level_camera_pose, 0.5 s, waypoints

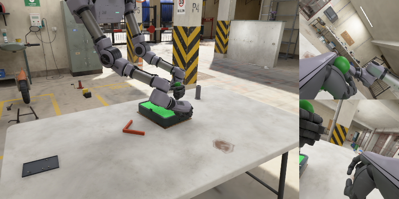R 189 508 1048, 29 91 31, 94 -33 9, 1, tips 15 35 109, 22 59 110, 5 44 74, -11 40 66, -27 38 60. L 119 401 1153, -67 0 -74, -74 1 67, 0, tips 15 -22 123, 19 -28 114, 5 -43 76, -11 -39 75, -27 -36 73. Base. Camera 641, 0 37 93, 100 1 0
R547627512529591531594467509001t500500500i500500500m500500500r500500500l500500500 L530600538433500426426501567000t500500500i500500500m500500500r500500500l500500500 B500500500

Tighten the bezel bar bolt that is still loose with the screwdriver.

Rt500501500 L530601538433501426426501567000t505482497i499515487m500501496r500499491l500499486
